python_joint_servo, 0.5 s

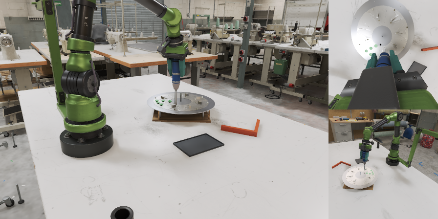R joints -38 8 -37 110 2 59 -57, 403 55 196, 23 15 -96, 54 -84 0, 37. Camera -172 -743 401, 51 79 -35, 84 -54 1
arm.servo_j([-0.662, 0.146, -0.652, 1.923, 0.030, 1.032, -0.996])
arm.gripper.move(0.037)

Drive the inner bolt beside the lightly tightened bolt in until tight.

arm.servo_j([-0.663, 0.149, -0.650, 1.935, 0.038, 1.014, -0.993])
arm.gripper.move(0.000)
